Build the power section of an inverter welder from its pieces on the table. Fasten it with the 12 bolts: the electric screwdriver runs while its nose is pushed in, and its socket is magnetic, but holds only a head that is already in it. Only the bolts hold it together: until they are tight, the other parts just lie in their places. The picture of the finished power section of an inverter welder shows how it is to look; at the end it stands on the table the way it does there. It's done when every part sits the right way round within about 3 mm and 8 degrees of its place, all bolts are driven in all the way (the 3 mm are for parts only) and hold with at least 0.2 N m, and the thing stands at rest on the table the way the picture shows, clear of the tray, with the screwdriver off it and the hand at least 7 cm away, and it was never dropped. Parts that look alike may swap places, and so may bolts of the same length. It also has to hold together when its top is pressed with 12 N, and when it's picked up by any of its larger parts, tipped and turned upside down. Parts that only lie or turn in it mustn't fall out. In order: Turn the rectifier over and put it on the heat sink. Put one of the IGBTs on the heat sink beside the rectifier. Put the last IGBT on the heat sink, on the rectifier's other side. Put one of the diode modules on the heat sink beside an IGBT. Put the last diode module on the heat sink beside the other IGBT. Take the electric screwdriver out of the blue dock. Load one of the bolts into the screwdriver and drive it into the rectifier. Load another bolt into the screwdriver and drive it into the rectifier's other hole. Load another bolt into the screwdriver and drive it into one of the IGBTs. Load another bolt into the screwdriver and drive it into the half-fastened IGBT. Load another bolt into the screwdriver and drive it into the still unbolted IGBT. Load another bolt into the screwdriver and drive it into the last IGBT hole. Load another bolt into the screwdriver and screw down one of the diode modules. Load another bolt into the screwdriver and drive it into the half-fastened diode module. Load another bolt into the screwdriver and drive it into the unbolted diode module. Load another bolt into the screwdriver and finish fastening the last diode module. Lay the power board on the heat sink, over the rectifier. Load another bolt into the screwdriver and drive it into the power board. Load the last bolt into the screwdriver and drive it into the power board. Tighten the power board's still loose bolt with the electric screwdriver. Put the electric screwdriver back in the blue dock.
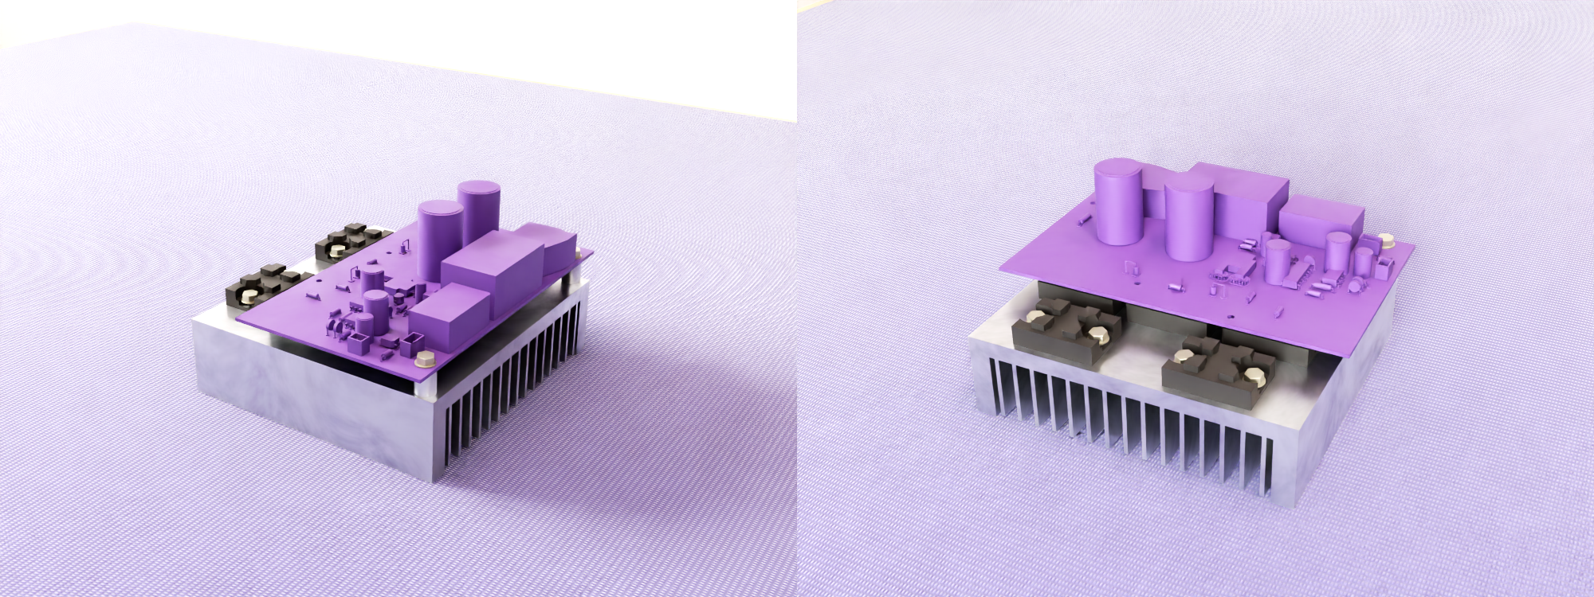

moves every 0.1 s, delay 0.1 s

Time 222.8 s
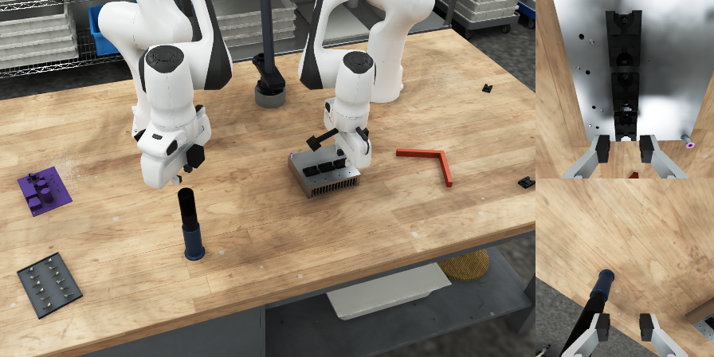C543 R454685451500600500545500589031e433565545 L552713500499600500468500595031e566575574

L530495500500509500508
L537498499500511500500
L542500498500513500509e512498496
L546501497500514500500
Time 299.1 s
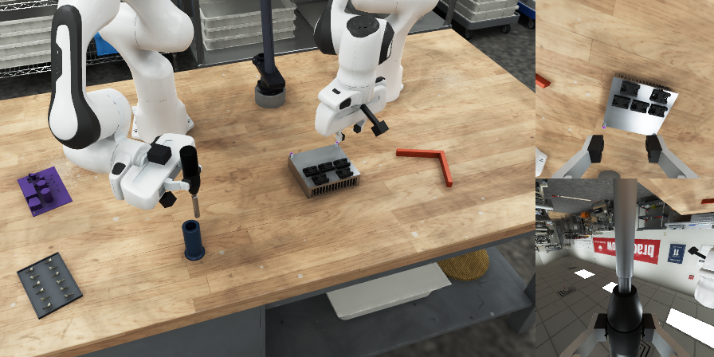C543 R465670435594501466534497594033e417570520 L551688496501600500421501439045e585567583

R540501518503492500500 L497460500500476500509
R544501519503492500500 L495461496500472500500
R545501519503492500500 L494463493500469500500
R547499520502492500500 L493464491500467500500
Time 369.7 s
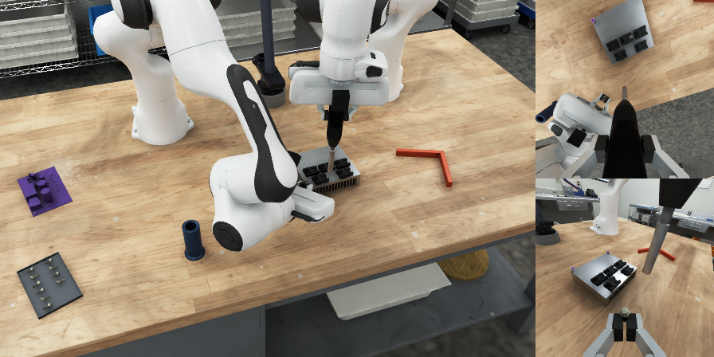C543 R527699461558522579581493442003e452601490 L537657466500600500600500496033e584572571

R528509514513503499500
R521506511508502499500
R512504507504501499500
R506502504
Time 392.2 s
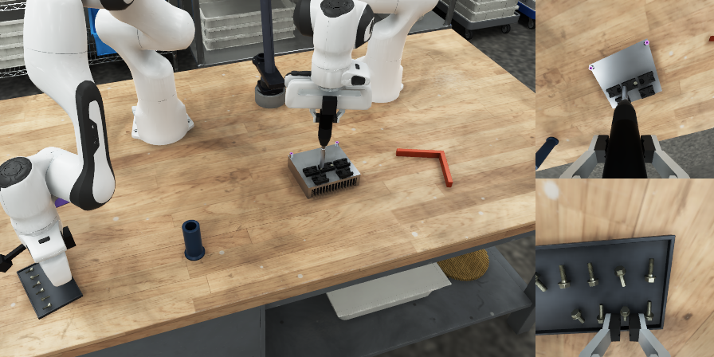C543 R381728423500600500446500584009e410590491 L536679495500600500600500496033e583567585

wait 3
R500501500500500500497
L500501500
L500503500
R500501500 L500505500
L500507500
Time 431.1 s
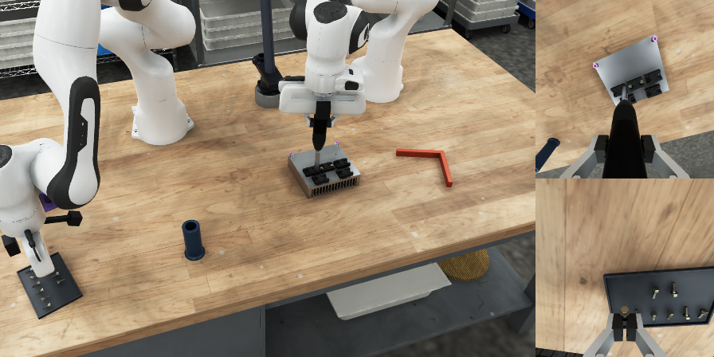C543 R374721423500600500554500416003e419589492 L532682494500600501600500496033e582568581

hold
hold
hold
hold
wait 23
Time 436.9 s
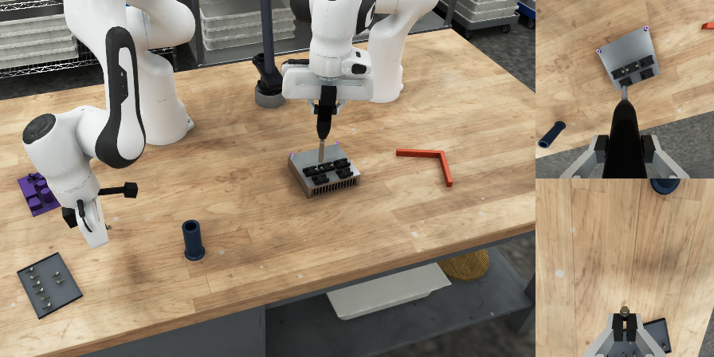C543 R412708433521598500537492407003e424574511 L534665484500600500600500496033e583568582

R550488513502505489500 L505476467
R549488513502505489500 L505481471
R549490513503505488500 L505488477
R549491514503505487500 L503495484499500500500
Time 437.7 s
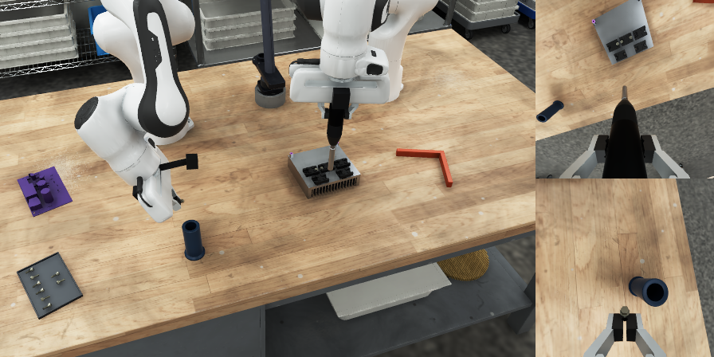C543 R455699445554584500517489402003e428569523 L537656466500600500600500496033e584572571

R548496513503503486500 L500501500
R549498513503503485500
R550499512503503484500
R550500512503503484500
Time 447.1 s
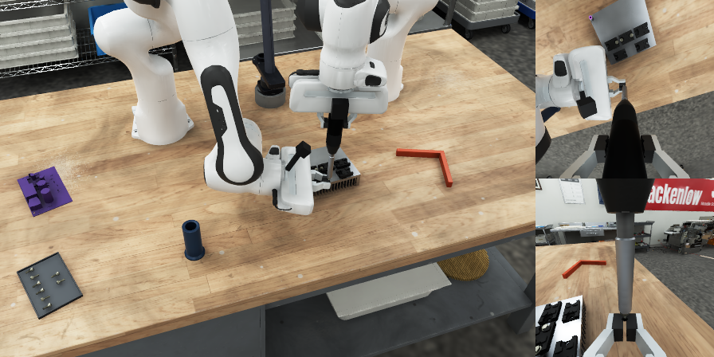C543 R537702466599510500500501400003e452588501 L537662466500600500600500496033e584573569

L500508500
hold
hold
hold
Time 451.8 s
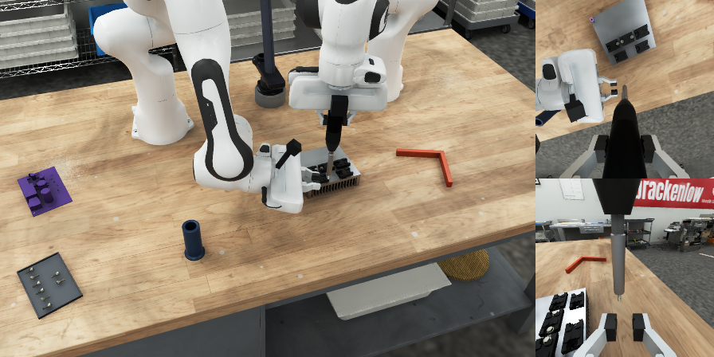C543 R528701465599517499499500400016e448584505 L536660468500600500600500496033e584572572

R466493491500499516497 L489504526
R462494488499499519500 L486509532
R459495486499500521500 L485512535
R456496485499500523497 L486515534
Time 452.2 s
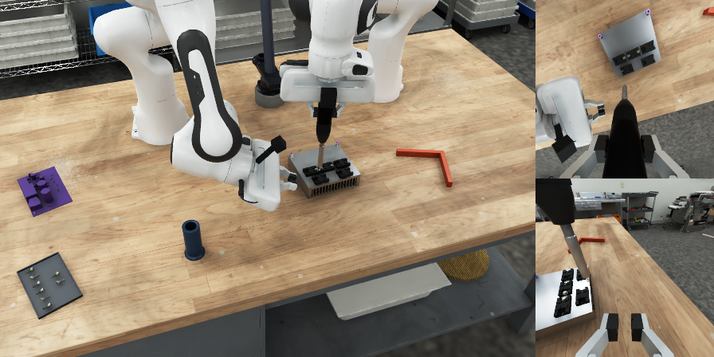C543 R515699461593537500500499400013e443577511 L531663479500600500600500496033e583569577

R454496484499499524500 L487516530
R452497482498498523500 L489516522
R452497481498498522500 L492516515
R450498482497498522500 L496515509
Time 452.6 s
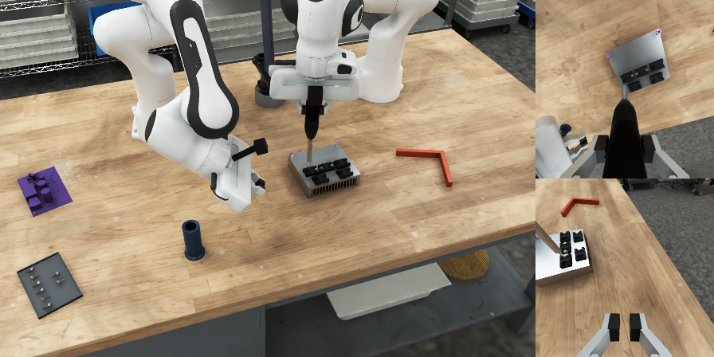C543 R493697453574567500503498400010e436571521 L526671490500600500600500496033e582568582

R449499483497498521500 L498514504
R448500484497497520503 L499510501
R449501483498496519500 L500507500
R450502483498496518500 L500503499
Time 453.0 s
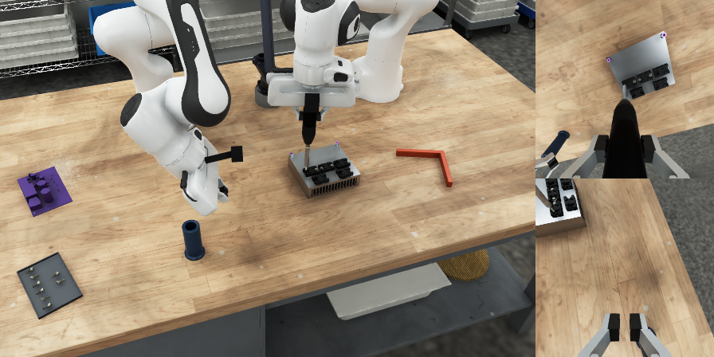C543 R472697446553585501508495400013e432569524 L525676492500600500600500496033e581569580

R450504482497496517497
R450504482497495516500
R448505482498495515500 L500499500
R448506483498495514500
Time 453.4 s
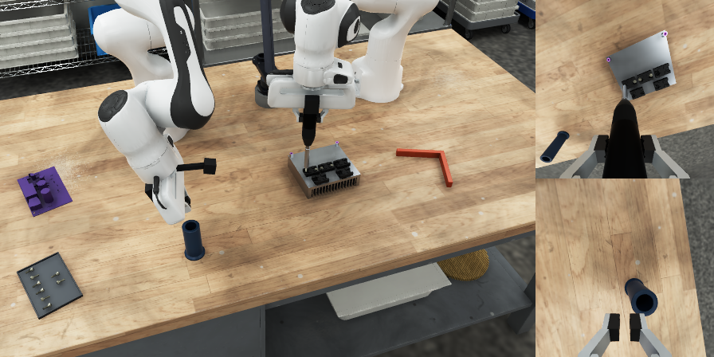C543 R450698439533594501516495401010e429569522 L525676491500600500600500496033e581569580

R449507484498494512500
R449508484498493511500
R448510483498493511500
R449512483498492510503
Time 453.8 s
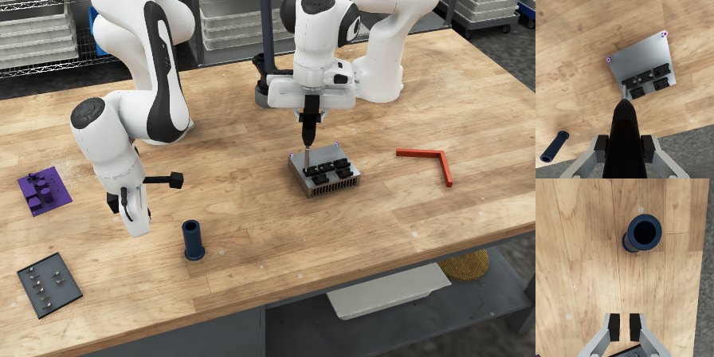C543 R429701432517599500527496404010e427571517 L525676491500600500600500496033e581569580

R450513483499492509500
R451512483499492507497
R453512484499492506497
R452513484499492505500
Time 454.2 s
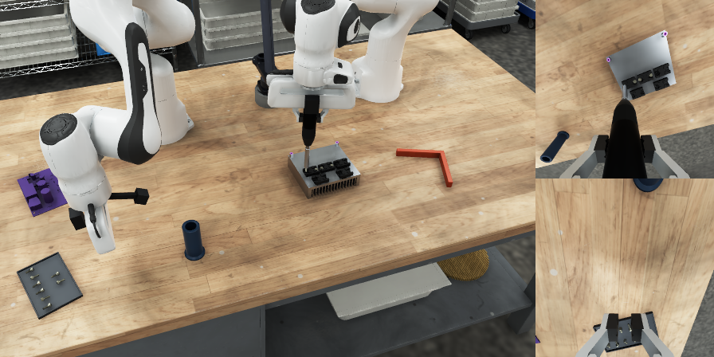C543 R409706425507600501539498408007e425576508 L525676491500600500600500496033e581569580

R454515485499491505500
R454516485499491504500
R457517486499491503500
R463518488499493502500
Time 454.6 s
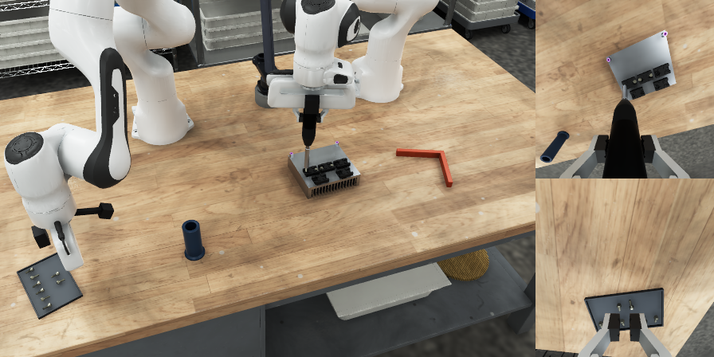C543 R389713419501600501551500414010e421583498 L525676491500600500600500496033e581569580

R471518490499494501500
R480517493499496501503
R487515496499498501500
R496511498
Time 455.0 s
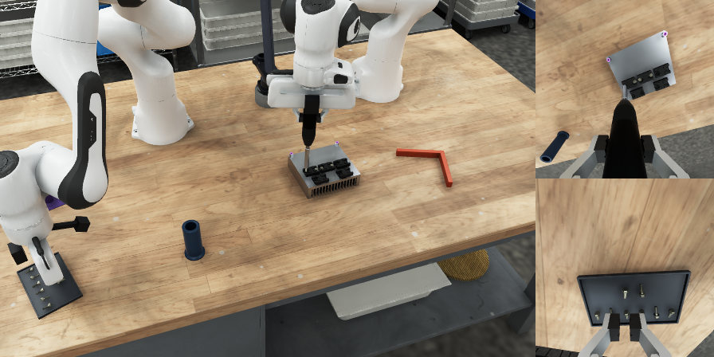C543 R380720416500600500556500417013e417589492 L525676491500600500600500496033e581569580

R499508500500500500497
hold
hold
hold
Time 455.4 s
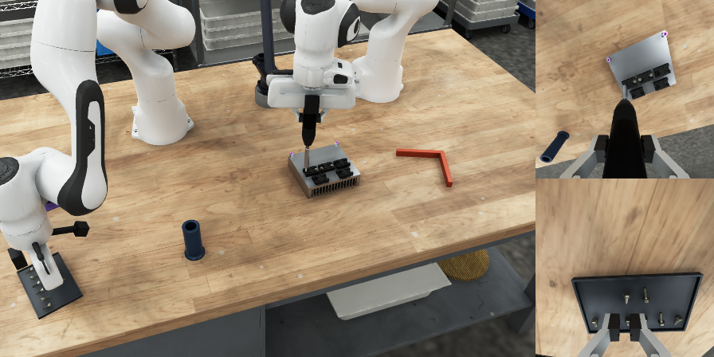C543 R380722416500600500556500417010e416590491 L525676491500600500600500496033e581569580

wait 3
R500500500500500500503
hold
hold
R500500500500500500497
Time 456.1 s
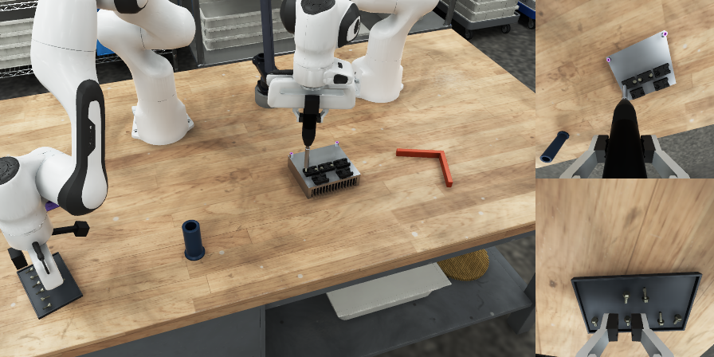C543 R380722416500600500556500417013e416590491 L525676491500600500600500496033e581569580

hold
hold
hold
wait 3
R500500500500500500503
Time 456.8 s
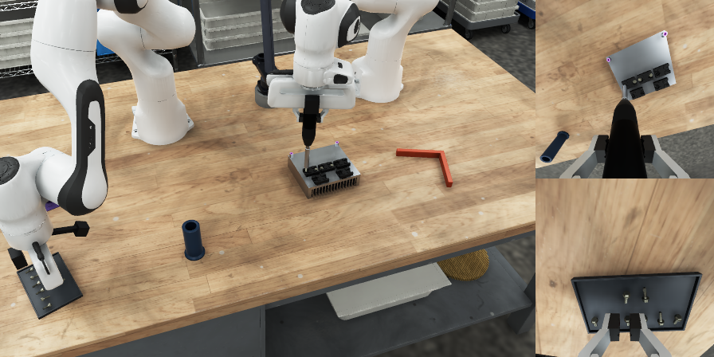C543 R380722416500600500556500417010e416590491 L525676491500600500600500496033e581569580

hold
R500500500500500500497
hold
hold
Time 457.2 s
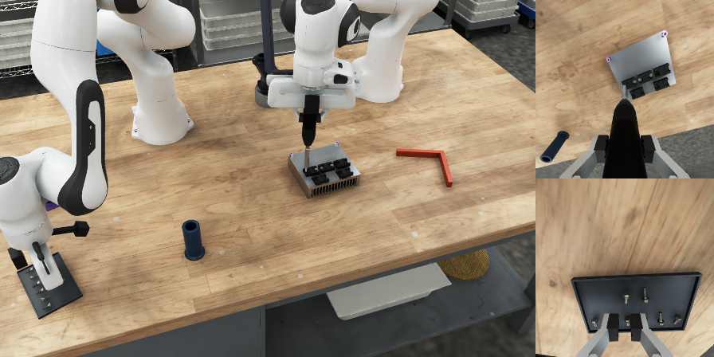C543 R380722416500600500556500417009e416590491 L525676491500600500600500496033e581569580

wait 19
R500501499
R500504499500501500500 L500499499
R500507500500503500500 L500500499
R499510500500505500500 L500501499
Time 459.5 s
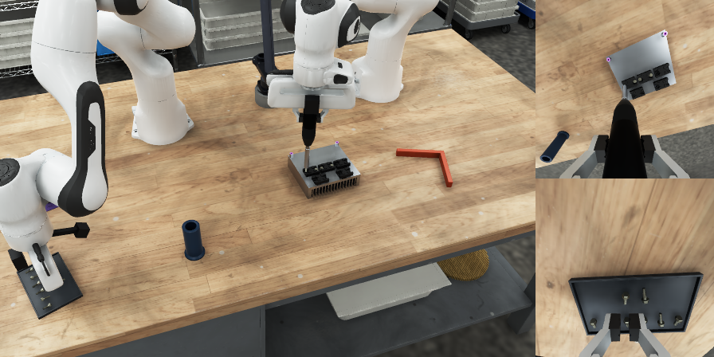C543 R380723415500600500555500416009e416591490 L525676491500600500600500496033e581569580

R499511500500504500500 L500502499
R500510501500503500500 L500502499
R501507500 L500502499
R501504499 L500502499
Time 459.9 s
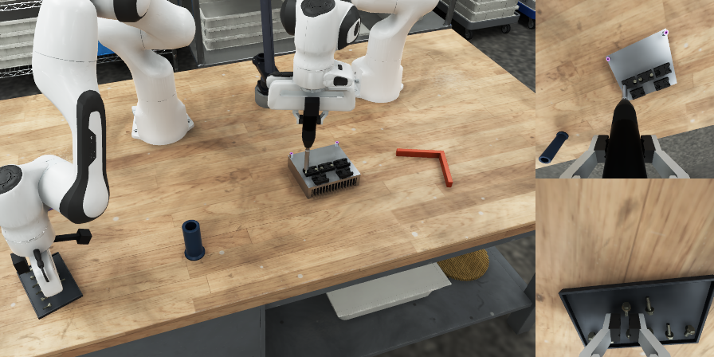C543 R380727415500600500551500414009e416594488 L525677491500600500600500496033e581569579

R500503500 L500503500
R500501500 L500502500
R500501500 L500502500
L500502500
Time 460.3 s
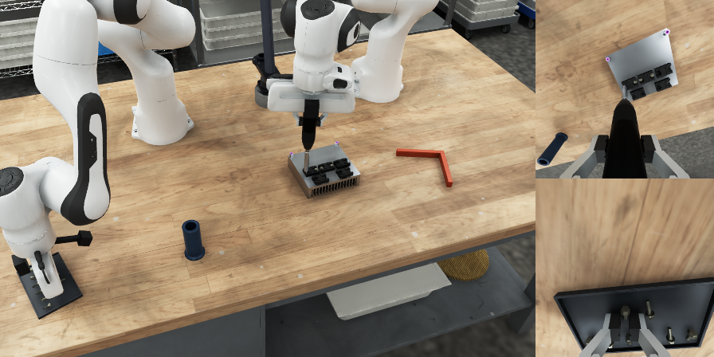C543 R380728415500600500551500414009e416594487 L525679491500600500600500496033e581569578

hold
hold
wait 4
R500500499500500500497 L500501500
L500502500
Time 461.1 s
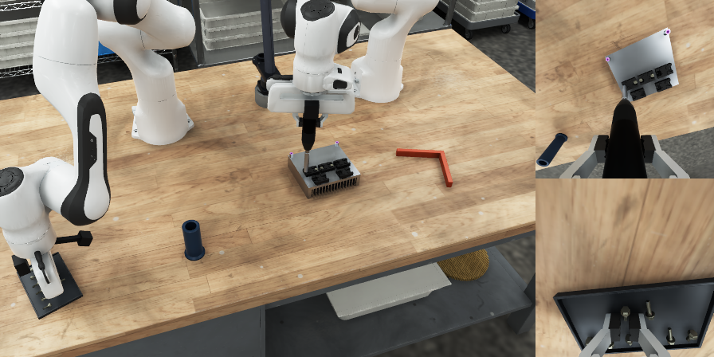C543 R380728415500600500551500414009e416594487 L525679491500600500600500496033e581569578

L500504500
L500506500
L500507500
L500507500
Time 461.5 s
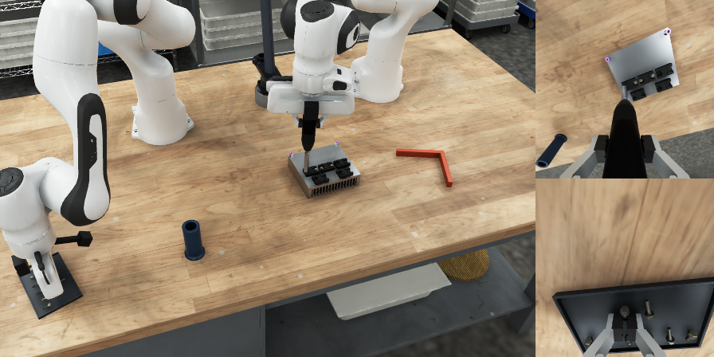C543 R380728415500600500551500414003e416595487 L525680491500600500600500496033e581570577

hold
L500506501
L500506501499500500500
hold
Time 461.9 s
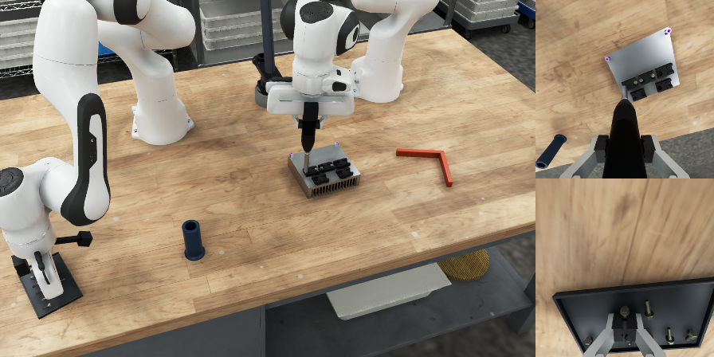C543 R380728415500600500551500414003e416595487 L525680491500600500600500496033e581570577

hold
R500498500 L500506501
R500494500
R500490500 L500506501
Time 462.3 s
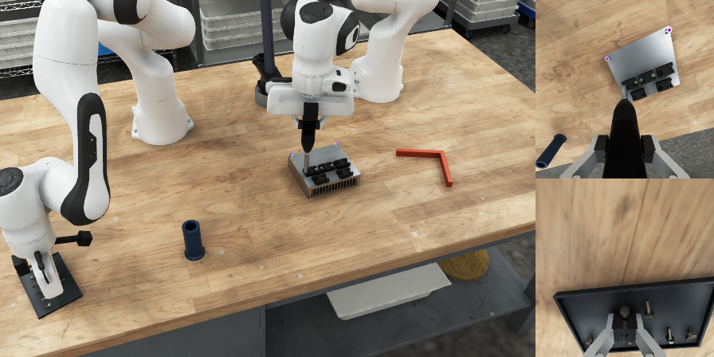C543 R380727415500600500551500414003e416594488 L525681490501600500600499496033e581570576

R500488500
R500486500
R499487500 L500506502
R500492501 L501506502
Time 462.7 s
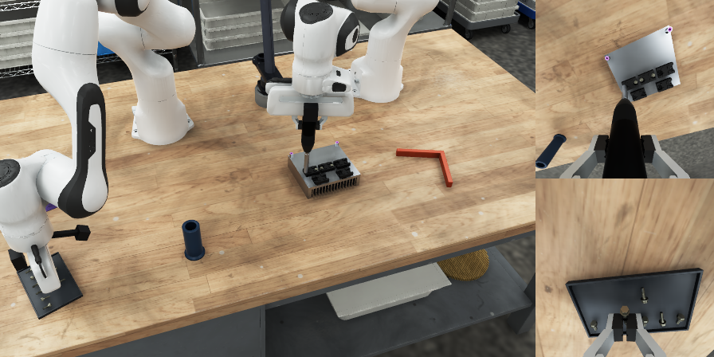C543 R380722415500600500551500414003e417591490 L525681490500600499600500496033e581570576

R500496500
hold
hold
hold
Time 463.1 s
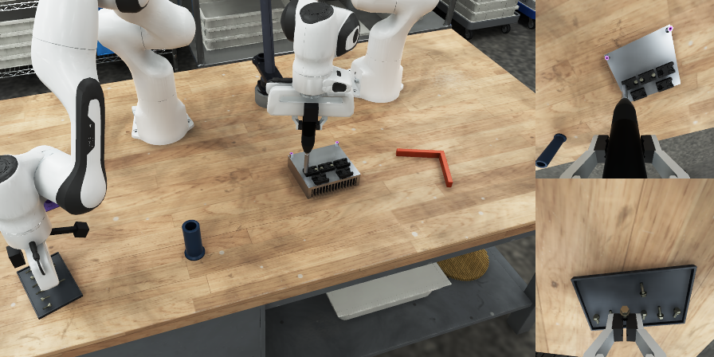C543 R380721415500600500551500414003e417590491 L525681490500600499600500496033e581570576

hold
hold
hold
hold
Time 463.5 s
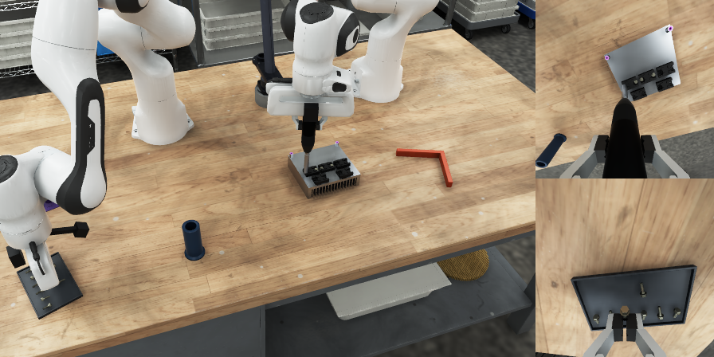C543 R380721415500600500551500414003e417590491 L525681490500600499600500496033e581570576

hold
hold
hold
hold
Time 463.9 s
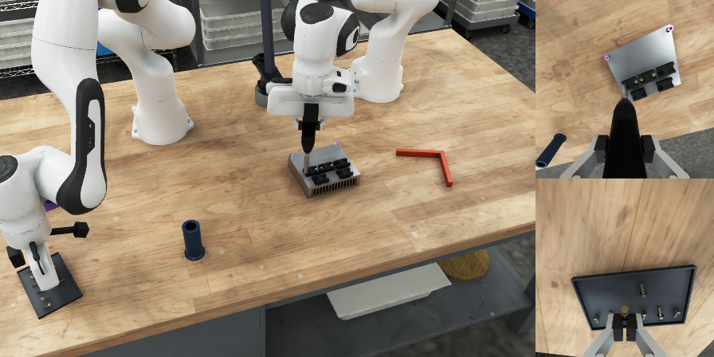C543 R380721415500600500551500414003e417590491 L525681490500600498600500497033e581570576

hold
hold
hold
hold
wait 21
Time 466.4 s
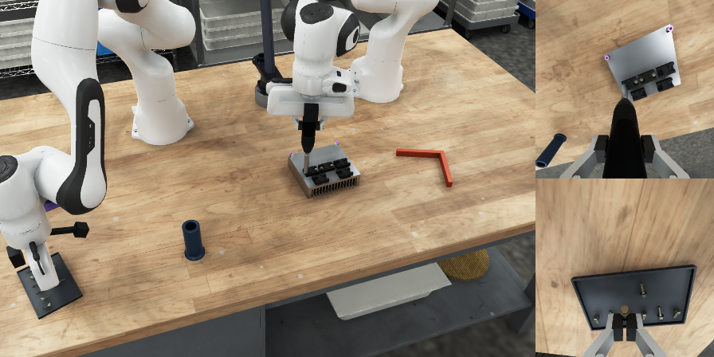C543 R380721415500600500551500414003e417590491 L525681490500600499600500496033e581570576

hold
hold
hold
hold
hold
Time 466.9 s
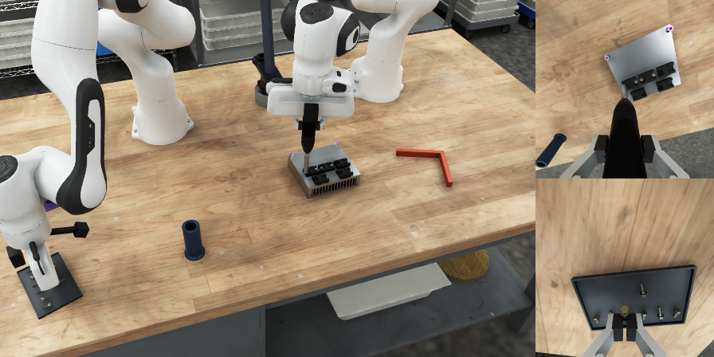C543 R380721415500600500551500414003e417590491 L525681490500600499600500496033e581570576

hold
R504498502500501500500 L500503502
R509496503500502500500 L500502502
R517491505500503500500 L500499502
R525488509500504499500 L500496502
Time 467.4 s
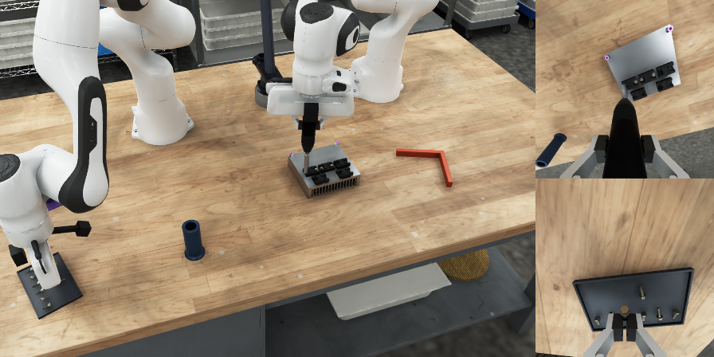C543 R381720416500600500550500413003e418589492 L525681490500600499600500496033e581570577

R534483512500506498500 L500491501
R542481514500507498500 L500484500
R547478514501508497500 L502480496
R548479516501508497500 L504478492
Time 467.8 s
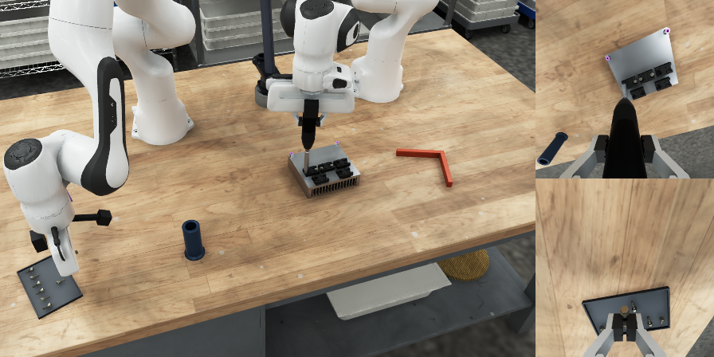C543 R397712421503600499541498409003e424580502 L525677491500600500600500496033e581569579

R546480516501508496500 L507475485
R547481516501507494500 L509472478
R547482514501507493500 L513471471
R548484514502507492500 L515471467
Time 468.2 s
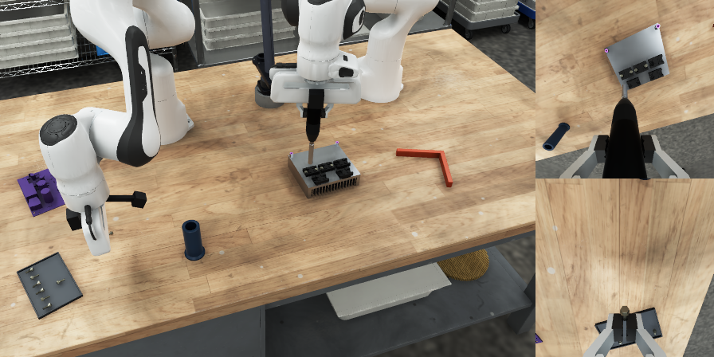C543 R417704428509600499530496405003e427573513 L528666483500600500600500496033e582569579

R549485515502506491500 L515473466
R550484516501506490500 L514477469499500500500
R550486516502506490500 L512484474
R550489515502505489500 L509491480
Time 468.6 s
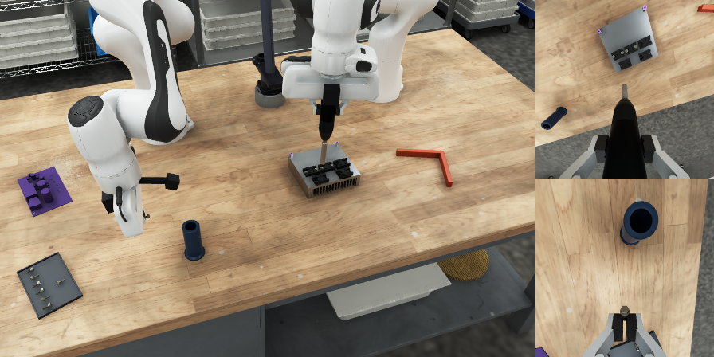C543 R437697434521598499520495402003e427569522 L534656470500600499600500496033e584571574

R551491515502505487500 L505498487
R552491516502505485500 L503503493
R552493517502504484500 L501504498
R553496517502503484500 L500503500
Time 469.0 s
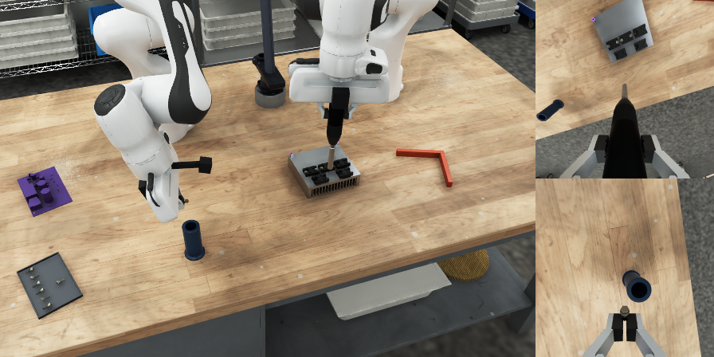C543 R458694441539592499511495401003e429568526 L537656465500600499600500496033e584572571

R553498517502503483500 L500501500
R553499517502503482500 L500500500
R554502518503503480500
R555504518503502479500
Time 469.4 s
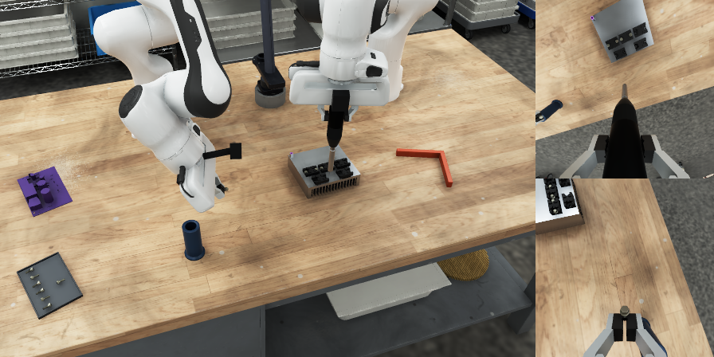C543 R480693448560580499505496400003e433568526 L537656465500600499600500496033e584572571

R554505517502502479500
R552504516501501478500
R551506516501501477500
R551507515502501476500
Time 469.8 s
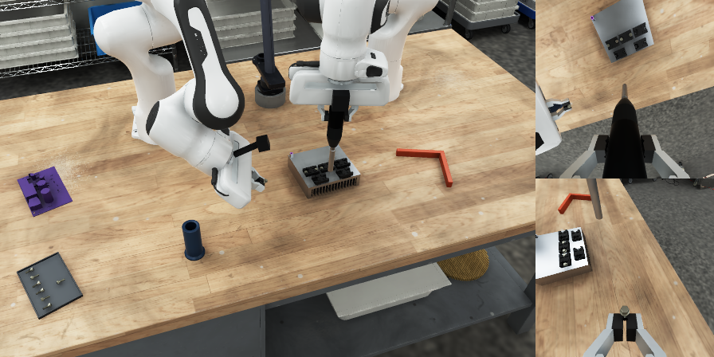C543 R503695456581559500501498400003e439572520 L537656465500600499600500496033e584572571

R550510515502501475500e523519474
R548512515501501475500
R544512513500500478500
R539510510500500481500
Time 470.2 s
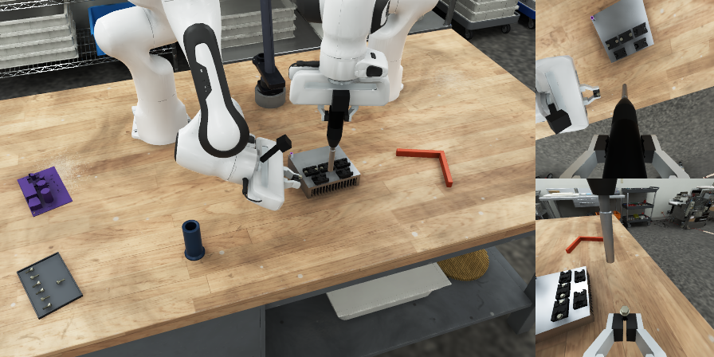C543 R521698462595532500500500400003e446578512 L537656465500600499600500496033e584572571

R531508507500500486500
R524506505500501490500
R515503502
R508502500500500498500
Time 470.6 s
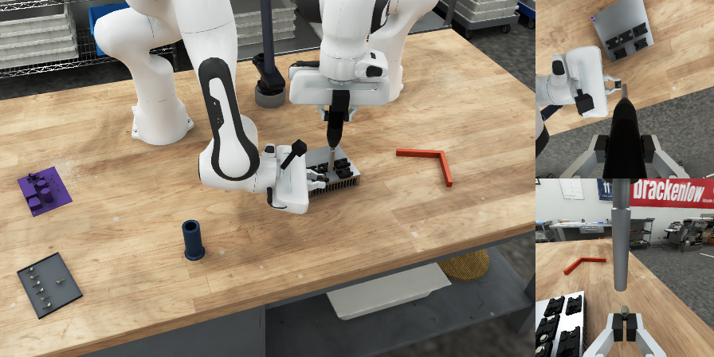C543 R536702466599511500500500400003e453587503 L537656465500600499600500496033e584572571

R503501499
hold
hold
hold
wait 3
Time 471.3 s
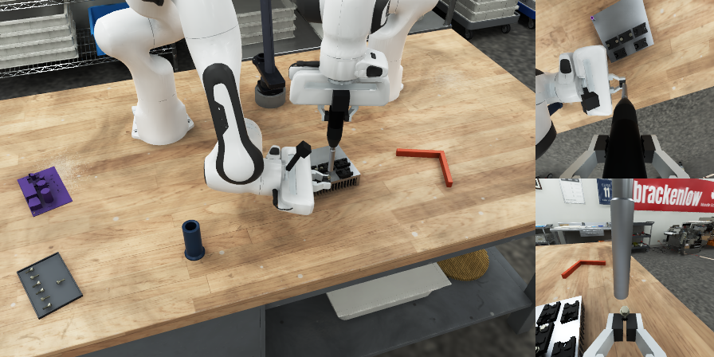C543 R537702465599510500500500400003e454588503 L537656465500600499600500496033e584572571

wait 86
L499502499
L499504499
L499507498
L500507498
L500507498
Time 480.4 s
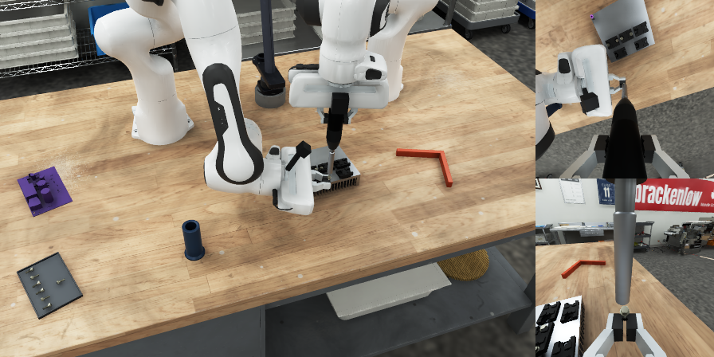C543 R537702465599510500500500400003e454588503 L536659465500600499600500496033e584573569

L500506499
L500505500
L500505500
L500506500
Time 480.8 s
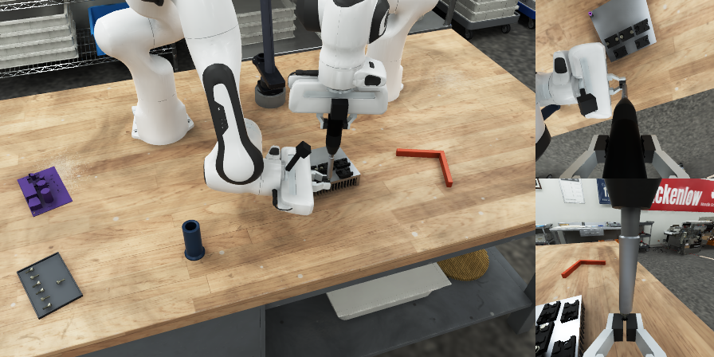C543 R537702466599511500500500400003e454588503 L536661464500600499600500496033e584573568

L500507500
L500508501
L500508501
L500507501
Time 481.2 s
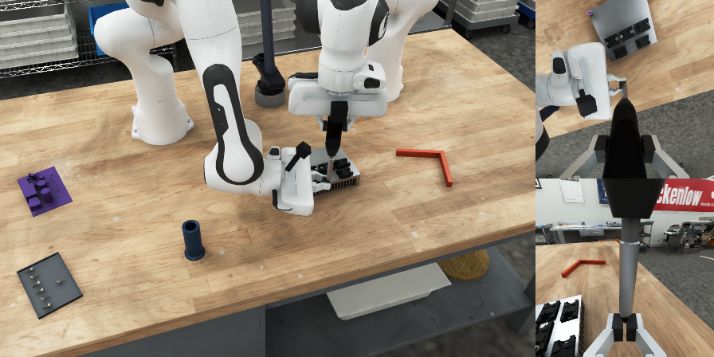C543 R537703465599511500500500400003e454588503 L536663464500600499600500496033e584573568

L500506500
hold
hold
L500503500
